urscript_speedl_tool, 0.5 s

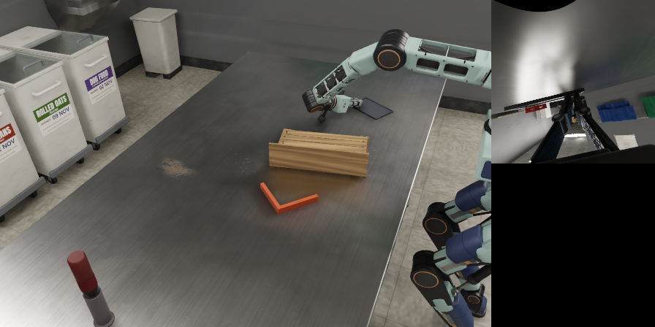R 390 838 1510, 70 39 60, -65 0 76, 6. Base. Camera 859, -4 59 80, 100 6 0

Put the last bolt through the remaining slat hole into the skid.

speedl(in_tool([-0.017, -0.001, -0.013, 0.00, 0.02, 0.00]), a=5)
rq_move(254)
set_base([0.000, 0.000, 0.000])
